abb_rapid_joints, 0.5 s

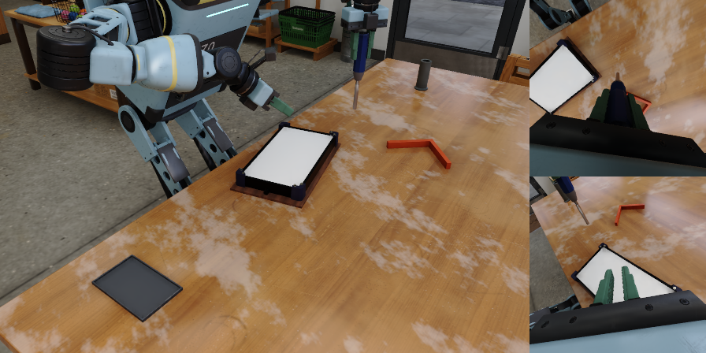R joints 128 62 -112 136 -117 30 28, 437 -113 177, 38 67 -64, 87 -49 0, 16. L joints 126 39 -84 105 99 -99 30, 486 171 247, 1 0 -100, 61 79 0, 30. Torso joints 387. Base. Camera 1005 -958 645, -50 67 -55, 80 60 0
T_ROB_R: MoveAbsJ [128.5,61.8,-111.6,136.4,-117.2,30.4,27.7], vmax, fine, tool0;
T_ROB_R: g_MoveTo 15.6;
T_ROB_L: MoveAbsJ [126.5,39.0,-83.7,105.4,98.9,-99.4,29.9], vmax, fine, tool0;
T_ROB_L: g_MoveTo 29.7;
Set_torso [387.2];
Set_base [0.0,0.0,0.0];

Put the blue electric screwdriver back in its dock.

T_ROB_R: MoveAbsJ [128.4,62.0,-111.6,136.4,-117.2,30.3,27.6], vmax, fine, tool0;
T_ROB_L: MoveAbsJ [126.6,38.9,-83.7,105.3,99.0,-99.5,30.0], vmax, fine, tool0;
T_ROB_L: g_MoveTo 0.0;
Set_base [2.2,70.6,0.1];
